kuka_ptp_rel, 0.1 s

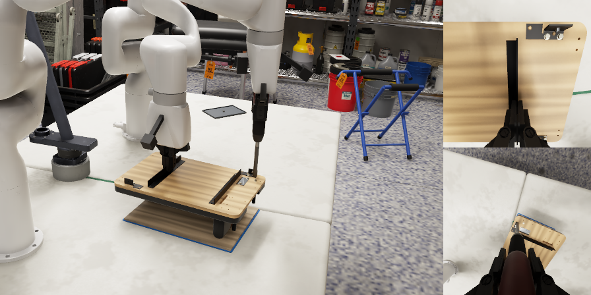R joints 7 11 27 96 -1 70 18, 515 -35 280, 0 9 -100, 26 -96 -9, 34. L joints 35 7 23 127 -4 46 -38, 311 -61 123, 0 0 -100, -99 14 0, 1. Camera 670 -1010 610, -22 89 -40, 96 26 5

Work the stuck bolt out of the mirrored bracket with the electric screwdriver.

R: GRIP(0.0)
L: GRIP(0.0)
